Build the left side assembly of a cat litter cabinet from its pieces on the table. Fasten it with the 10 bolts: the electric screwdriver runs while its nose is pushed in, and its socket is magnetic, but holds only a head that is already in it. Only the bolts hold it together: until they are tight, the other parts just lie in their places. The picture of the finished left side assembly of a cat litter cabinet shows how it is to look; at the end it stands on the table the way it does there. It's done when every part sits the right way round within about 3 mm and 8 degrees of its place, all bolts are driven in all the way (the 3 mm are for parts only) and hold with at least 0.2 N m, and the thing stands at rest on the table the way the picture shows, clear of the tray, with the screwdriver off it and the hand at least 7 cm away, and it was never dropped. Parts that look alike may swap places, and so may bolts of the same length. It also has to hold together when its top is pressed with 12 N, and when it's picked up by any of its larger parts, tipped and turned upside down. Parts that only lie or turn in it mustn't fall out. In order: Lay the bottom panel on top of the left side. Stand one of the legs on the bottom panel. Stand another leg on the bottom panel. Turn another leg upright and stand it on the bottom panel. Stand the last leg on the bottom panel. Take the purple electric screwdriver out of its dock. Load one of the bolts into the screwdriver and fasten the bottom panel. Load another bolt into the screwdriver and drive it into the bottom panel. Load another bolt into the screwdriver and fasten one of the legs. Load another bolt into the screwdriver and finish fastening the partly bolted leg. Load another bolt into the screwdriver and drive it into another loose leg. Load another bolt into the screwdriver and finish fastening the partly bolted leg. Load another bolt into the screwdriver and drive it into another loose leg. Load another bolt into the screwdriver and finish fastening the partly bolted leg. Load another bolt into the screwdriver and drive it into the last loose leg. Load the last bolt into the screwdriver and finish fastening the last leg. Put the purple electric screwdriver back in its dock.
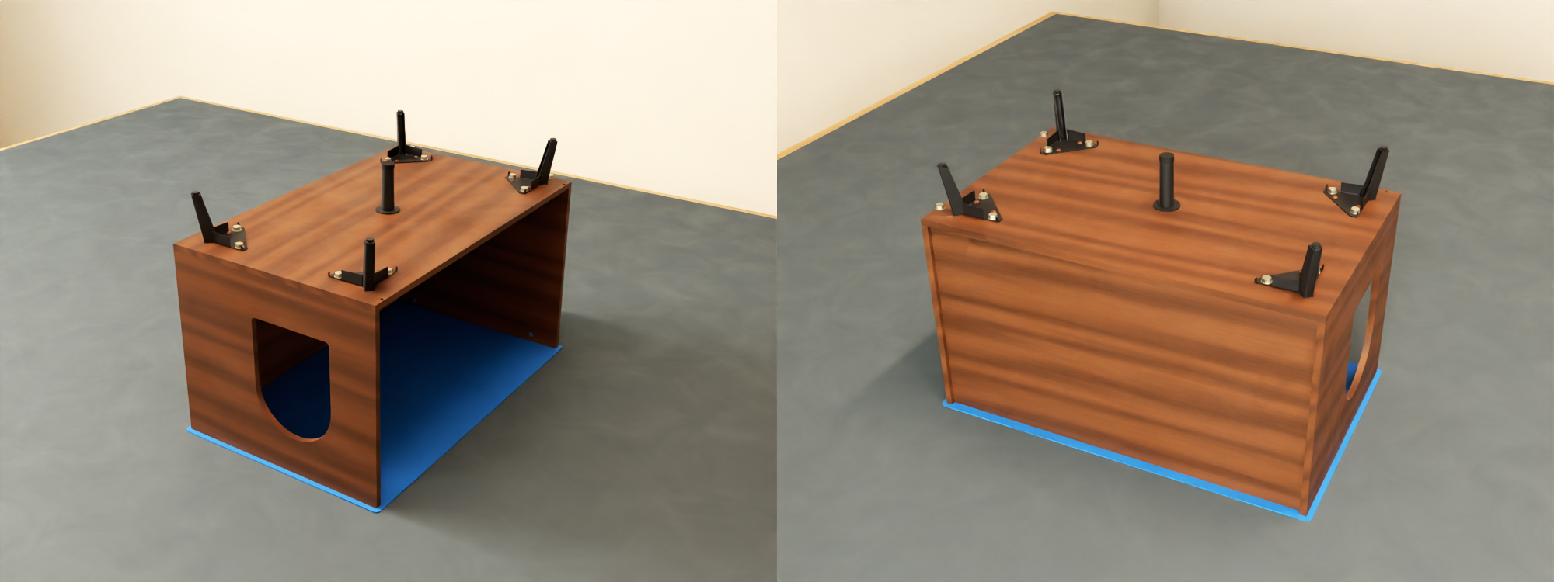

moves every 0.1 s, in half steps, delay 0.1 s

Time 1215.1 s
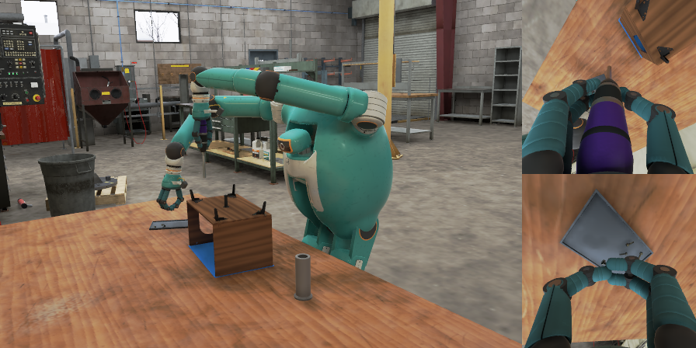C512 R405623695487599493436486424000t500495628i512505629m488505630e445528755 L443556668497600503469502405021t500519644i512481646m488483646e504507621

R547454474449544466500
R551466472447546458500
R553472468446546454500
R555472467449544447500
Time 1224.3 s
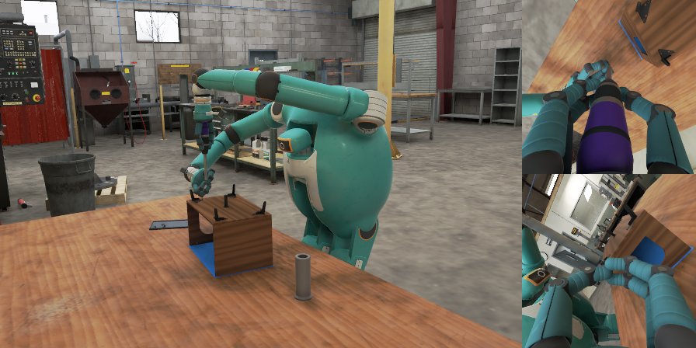C512 R447594668537499407447582478000t500496629i512503630m488504630e464562777 L445558668497600503469502405021t500519644i512481646m488483646e504507619

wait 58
L500500500
L500502500
L500504500
L502504499500502500500
L502502499500520500500
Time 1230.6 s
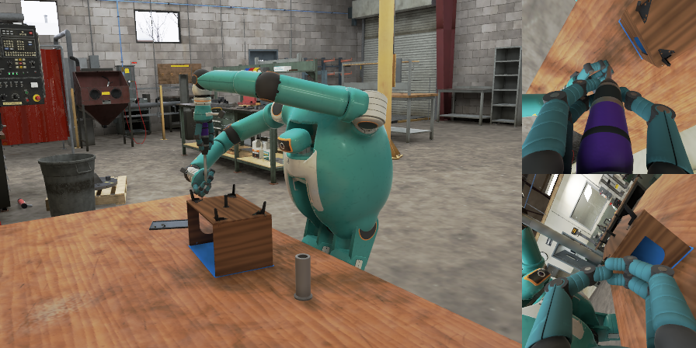C512 R447594668537499407447582478000t500496629i512503630m488504630e464562777 L445559668497600503469502405021t500519644i512481646m488483646e504507619

L502500499500542500500
L500498500500552500500
L500498500500554500500
L499498503500554500500
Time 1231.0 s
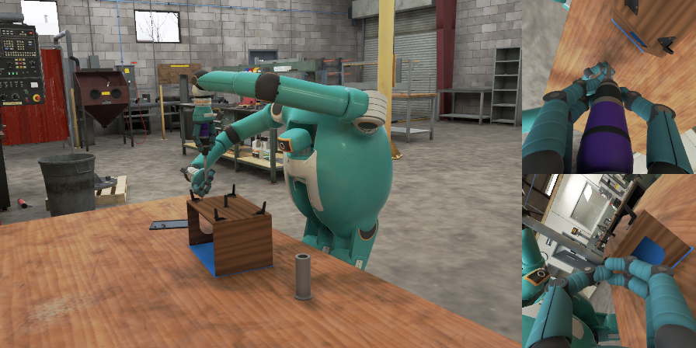C512 R447594667537499407447582478000t500496629i512503630m488504630e464562777 L445559668498600503446502416021t500519644i512481646m488483646e504508619

L499498503500554500500
L501498502500556500500
L500498500500556500500
L500500500500554500500
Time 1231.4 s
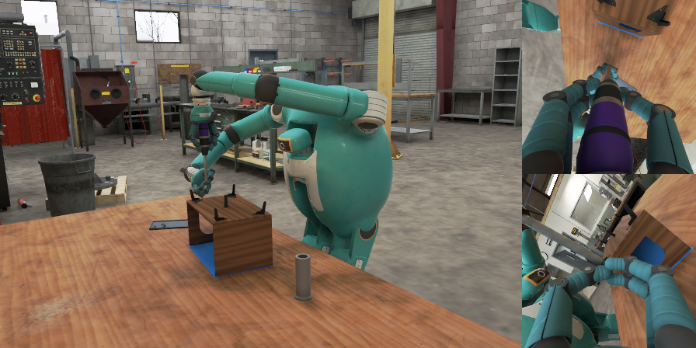C512 R447594668537499407447582478000t500496629i512503630m488504630e464562777 L445559668499600504417502444021t500519644i512481646m488483646e504509620

L503500501500554500500
L501498502500554500500
L501498502500554500500
L501498502500554500500
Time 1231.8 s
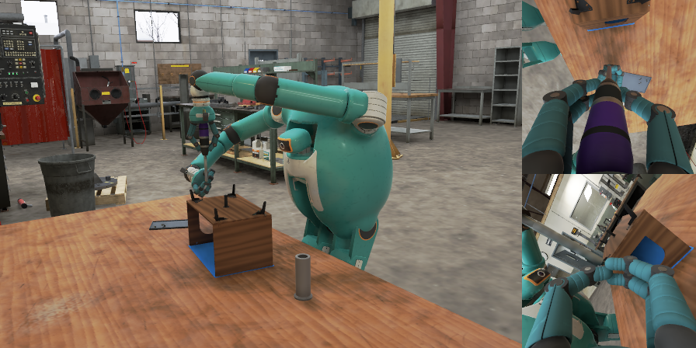C512 R447594667537499407447582478000t500496629i512503630m488504630e464562777 L445559668501600504402502482021t500519644i512481646m488483646e504510621

L500500500500556500500
L499498498500554500500
L500498500501554502500
L503498501501554502500
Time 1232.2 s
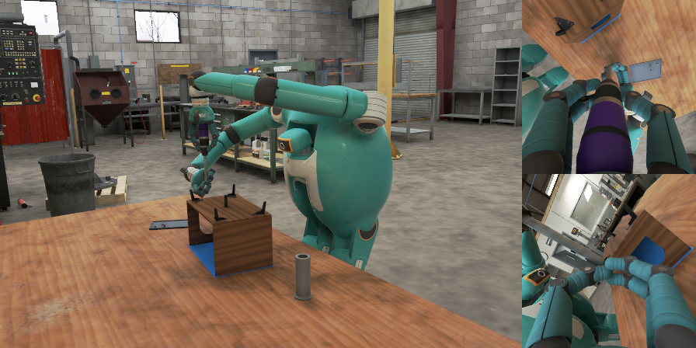C512 R447594668537499407447582478000t500496629i512503630m488504630e464562777 L445560668503600504402502522021t500519644i512481646m488483646e503511622

L503498501500552500500
L501498502500534500500
L501498502500514500500
hold
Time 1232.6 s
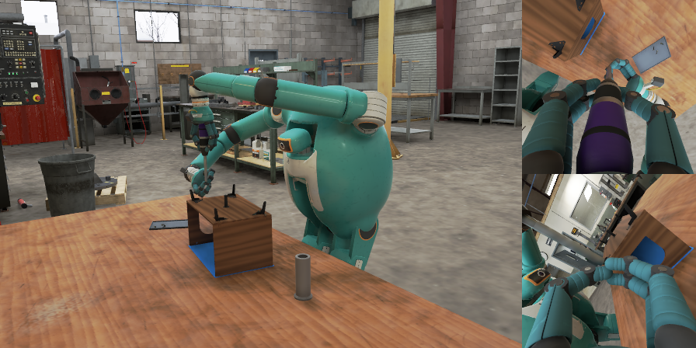C512 R447594668537499407447582478000t500496629i512503630m488504630e464562777 L445560668503600503416501554021t500519644i512481646m488483646e503511623

L500496500
L500494500
hold
L500494500
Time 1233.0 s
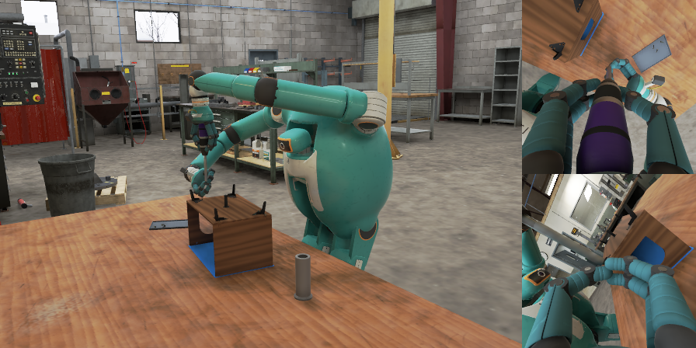C512 R447594668537499407447582478000t500496629i512503630m488504630e464562777 L445559668503600503417501555021t500519644i512481646m488483646e503511623

hold
hold
hold
hold
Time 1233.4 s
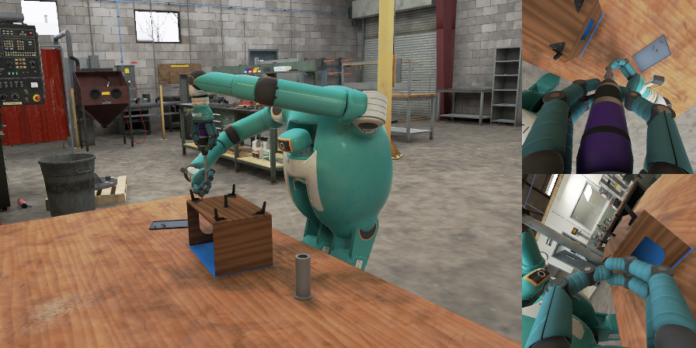C512 R447594668537499407447582478000t500496629i512503630m488504630e464562777 L445559668503600503416501555021t500519644i512481646m488483646e503511623

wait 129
Rt500501499i500500499m500499499
Rt500496500i500504500m500503500
Rt500493501i500507501m500507501
Rt500492501i500507501m500507500
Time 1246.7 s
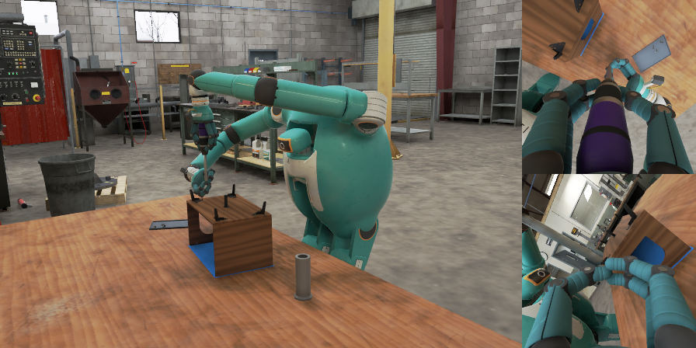C512 R447594668537499407447582478000t500495628i512504630m488504630e464562777 L445559668503600503416501555021t500519644i512481646m488483646e503511623

R500500500
hold
hold
hold
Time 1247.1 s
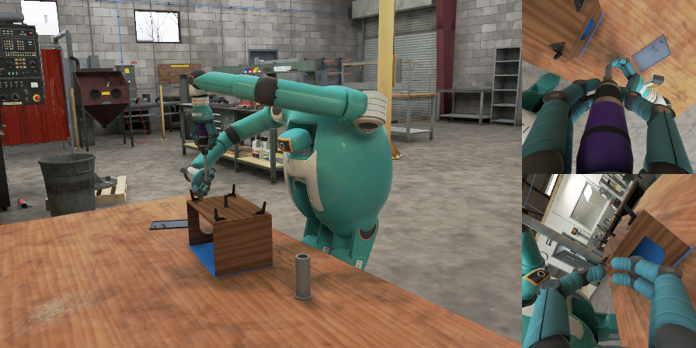C512 R446594668537499407447582478007t500487629i512511631m488511630e464562777 L445559668503600503416501555021t500519644i512481646m488483646e503511623

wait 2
L500490500
L500478500
L500468500
L503464501
L505472497500494500500
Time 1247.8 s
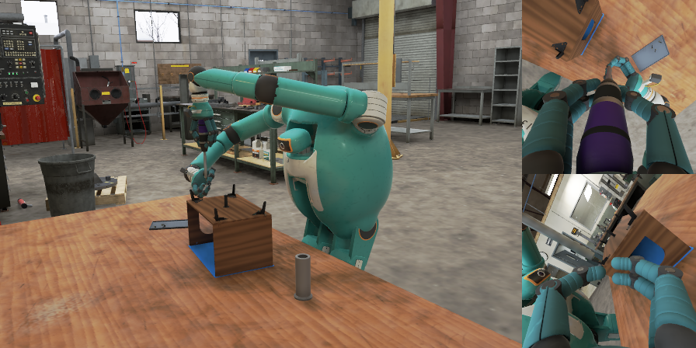C512 R446594668537499407447582478007t500487629i512511631m488511630e464562777 L445555668503600503416501555021t500519644i512481646m488483646e504509624

Rt500502500i500499500m500499500 L505482492500486500500
R497500509502500499500t500502499i500498499 L507492488500478500500
R490500525t500504498i500497498m500498499 L509496485500470500500
R478502540512500492500t500502499i500499499m500499499 L512498482500466500500
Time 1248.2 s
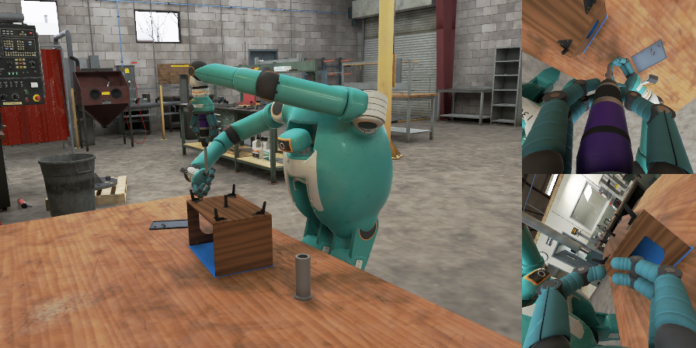C512 R446594668537499407447582478005t500488629i512510631m488511630e464561777 L446551667503600503412501547021t500519644i512481646m488483646e504507622

R469506548525500484500t500499500i500501500m500501500 L514498481499464498500
R463510543543500474500t500492501i500507501m500506501 L514498481499462498500
R462514529560500464500t500496501i500503501m500502501 L514500481500462500500
R462516518571506459500t500490501i500510501m500509501 L513500480500464500500
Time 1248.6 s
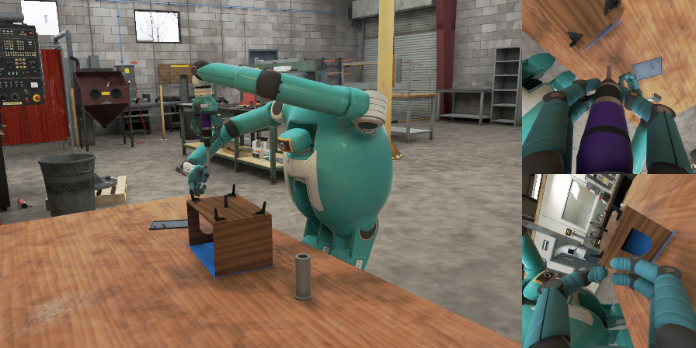C512 R440596677538512408457590494006t500488629i512511630m488512630e463553779 L449551663502600504402502522021t500519644i512481646m488483646e505506615

R463516512575512458500t500499500i500502500m500502500 L511500481502464499500
R463516512575520461500t500492500i500509500m500509500 L511498481502464499500
R463518512575526465500t500498500i500502500m500502500 L511498481500464500500e505502471
R464518514575530468500t500491501i500508500m500508500 L512498482499464498500
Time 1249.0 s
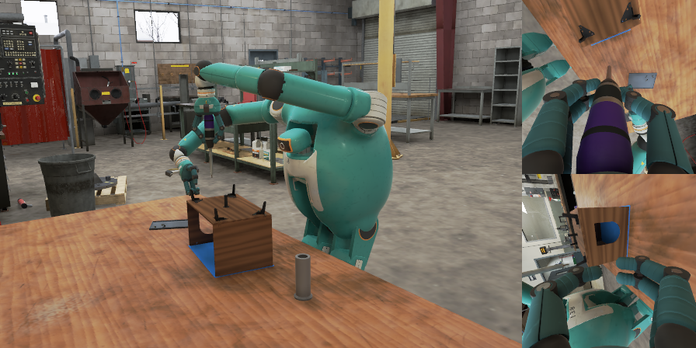C512 R432600681540546421487588545019t500481629i512518631m488517631e456539775 L451551659501600505400502494021t500519644i512481646m488483646e507505608

R463518512574536471500t500497501i500502500m500502500 L514498481499464498500
R463516512573542476500t500493500i500508500m500508500 L514496481500464500500
R464518511573546481500t500496500i500503500m500503500 L514498481500462500500
R464518511571550485500t500493500i500508500m500508500e472466442 L512498482500462500500
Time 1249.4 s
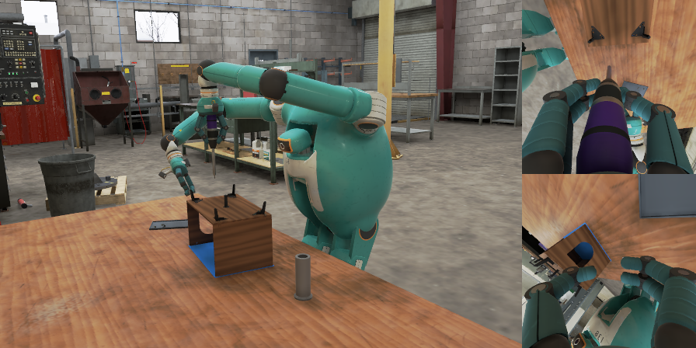C512 R424605684536575445519552583032t500475630i512524631m488523631e450531767 L454551655500600504405502468021t500519644i512481646m488483646e508505602

R463518510568552491500t500495503i500501501m500501501 L512498482500464500500
R464518511568556499500t500495501i500507502m500507502 L513496480500464500500
R467522512567558504500t500495505i500507506m500507506 L513498480500464500500
R469530511559556510500t500494506i500512511m500512511 L514496481500464500500
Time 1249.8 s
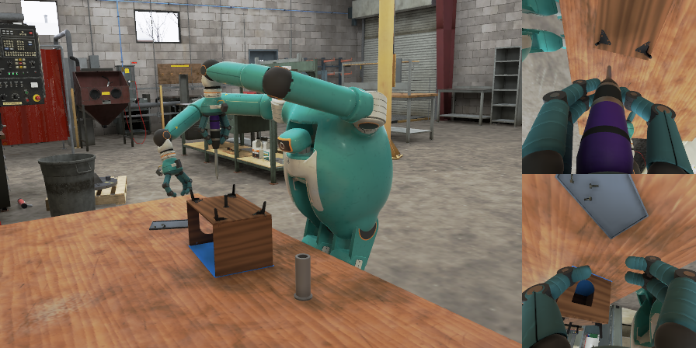C512 R416609688527594477555505583044t500468631i512529632m488529632e445525754 L457551651499600504418502443021t500519644i512481646m488483646e511504597

R472542509551550512500t500492510i500507508m500507508 L514498481500464500500m500520491
R480554506537536509500t500493508i500505507m500505507 L514500481499464498500
R488562503522522507500t500495506i500503504m500503504 L514498481501464497500
R495560503510510505500t500498503 L514498484500464500500
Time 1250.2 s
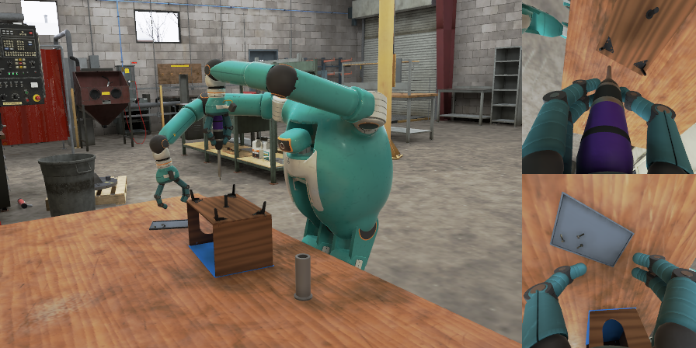C512 R410618690517598506581483556065t500459641i512540642m488540642e441526740 L460551647498600504436501423021t500519644i512481646m488483646e513503592

R500546500 L514498484500464500500
R502528499 L514498484500466500500
R502512499t500499500 L511502483500470500500
L510518489500480500500
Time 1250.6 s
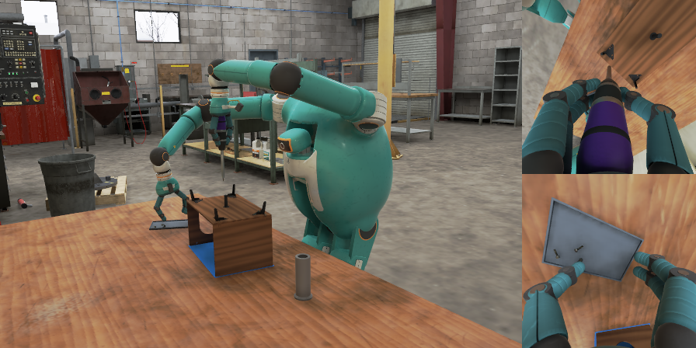C512 R409628691515598510584482552069t500457644i512543645m488543645e440532735 L463551643497600503459502409021t500519644i512481646m488483646e516501588

L507538493500488500500
L503546498
L500542500
L498524501
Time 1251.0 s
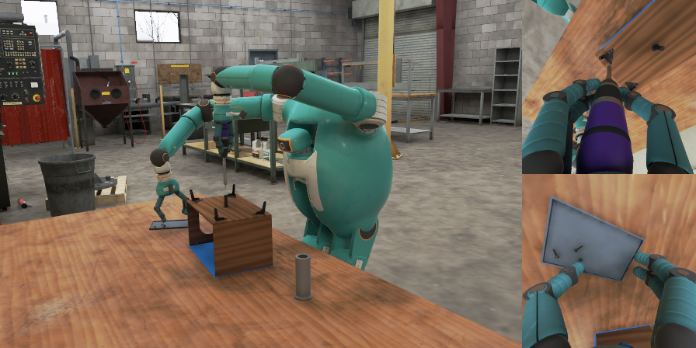C512 R409628690515598509584482552070t500456644i512543645m488543645e440532735 L464558641497600503469502405021t500519644i512481646m488483646e517504585

L500508500
hold
hold
hold
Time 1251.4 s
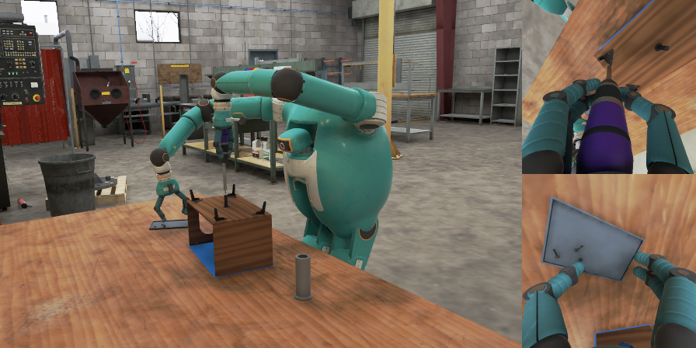C512 R409628690515598509584482552070t500456644i512543645m488543645e440532736 L464562641497600503469502405021t500519644i512481646m488483646e516506584

hold
hold
hold
hold
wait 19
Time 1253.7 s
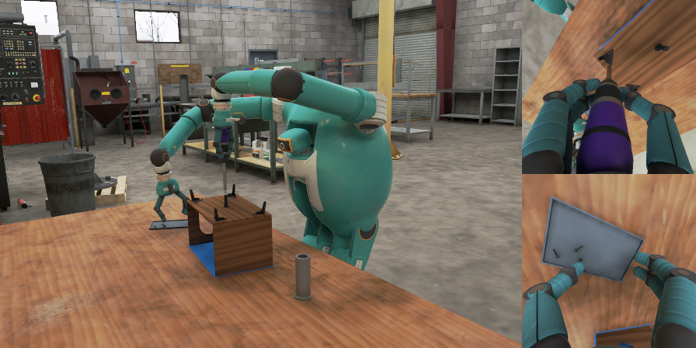C512 R409628690515598509584482552070t500456644i512543645m488543645e440532735 L464562641497600503469502405021t500519644i512481646m488483646e516506584

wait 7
L502500499
L503502498
L505504497
L505506497
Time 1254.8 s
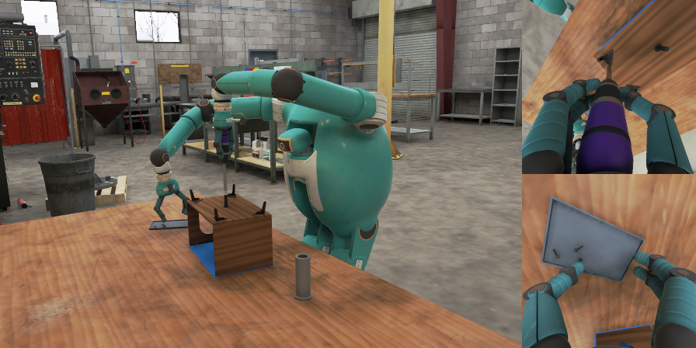C512 R409628690515598509584482552070t500456644i512543645m488543645e440532735 L464562641497600503469502405021t500519644i512481646m488483646e516506584

L503506498
L500504500
L500502500
hold
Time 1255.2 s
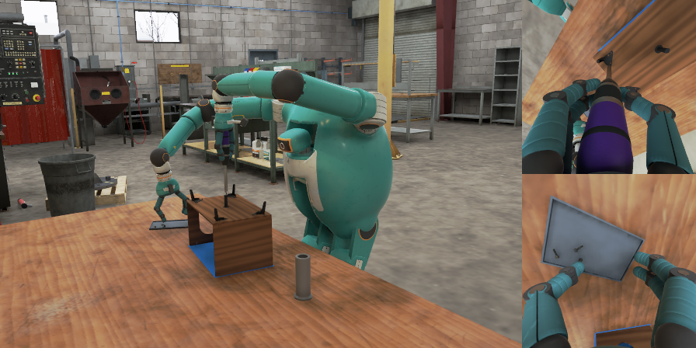C512 R409628690515598509584482552070t500456644i512543645m488543645e440532735 L465564641497600503469502405021t500519644i512481646m488483646e517506583

hold
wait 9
L500500500
L500502500
L500504500
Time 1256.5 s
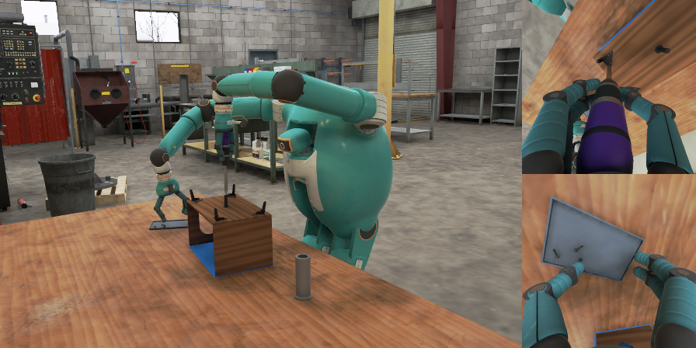C512 R409628690515598509584482552070t500456644i512543645m488543645e440532735 L465564641497600503469502405021t500519644i512481646m488483646e517507583

L500504500
hold
L502502499
hold
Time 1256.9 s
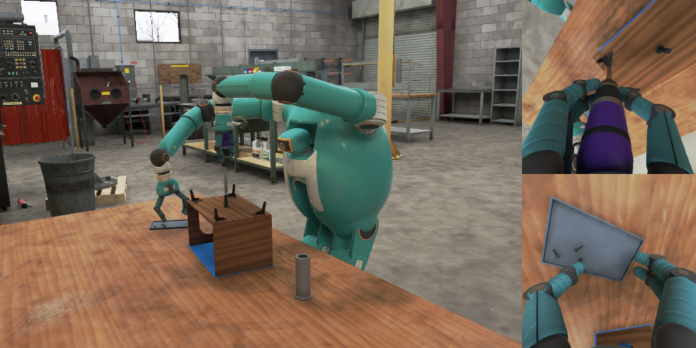C512 R409628690515598509584482552070t500456644i512543645m488543645e440532735 L465565641497600503469502405021t500519644i512481646m488483646e516507583

L500500500
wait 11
L500500500
L501502502
L503502501
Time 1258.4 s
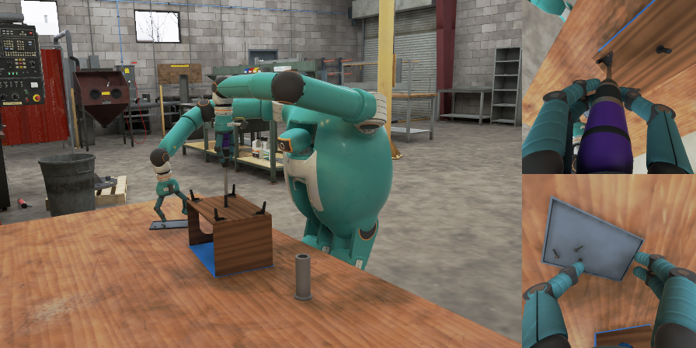C512 R409628690515598509584482552070t500456644i512543645m488543645e440532735 L465566641497600503469502405021t500519644i512481646m488483646e516507583

L502502499
L500500500500516500500
L498500501500538500500
L500500500500520500500
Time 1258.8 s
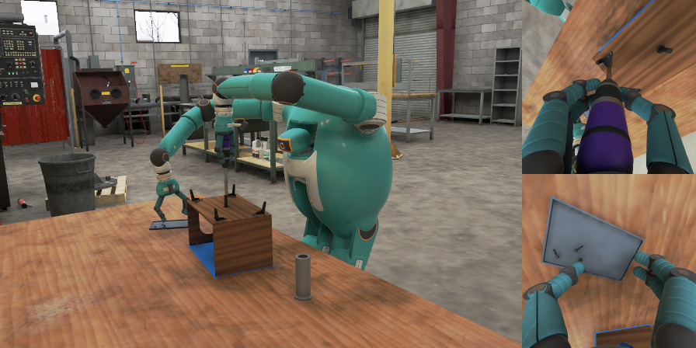C512 R409628690515598509584482552070t500456644i512543645m488543645e440532735 L465566641497600503464502407021t500519644i512481646m488483646e516508583

L502500499500478500500
L502500499500452500500
L500500500500446500500
L498500501500476500500
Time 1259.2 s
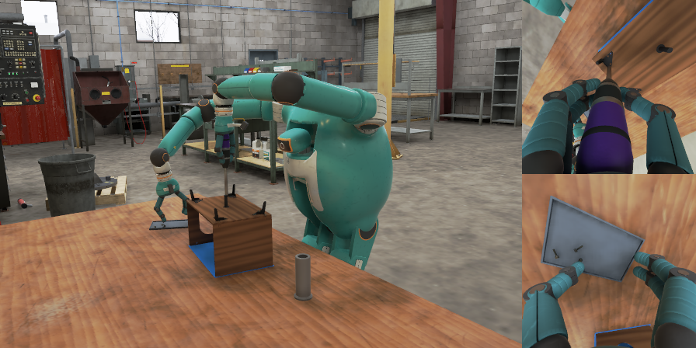C512 R409628690515598509584482552070t500456644i512543645m488543645e440532735 L465566641496600503471502404021t500519644i512481646m488483646e517508583

L497500502500520500500i500526488
L497500499502548499500
L500500500500556500500
L500500500500524500500
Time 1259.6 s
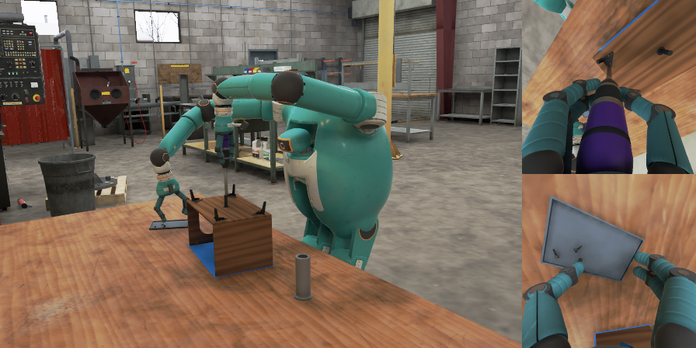C512 R409628690515598509584482552070t500456644i512543645m488543645e440532735 L465566641497600503466502406021t500519644i512481646m488483646e516508583

L501500502500480500500
L501500502500468500500
L501500502500482500500
L500500500
